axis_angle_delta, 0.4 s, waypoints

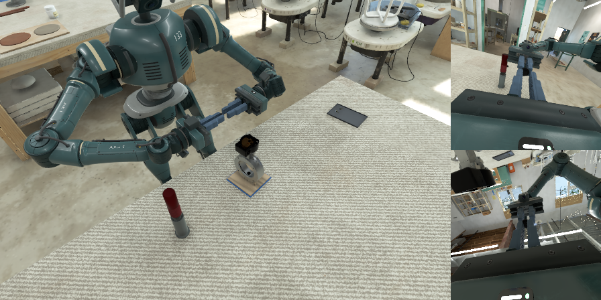R 431 -12 283, 0 100 0, -100 0 0, 8. L 429 27 284, 0 -100 0, -100 0 3, 15. Base. Camera 975 -386 836, -56 40 -73, 63 78 -5

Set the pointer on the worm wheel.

right position: 0.0 -0.1 0.0; gripper: 0.6
left position: 0.2 -0.7 -0.2; rotation: -0.03 1.00 -0.01 11.8
base: 0.0 0.0 0.0
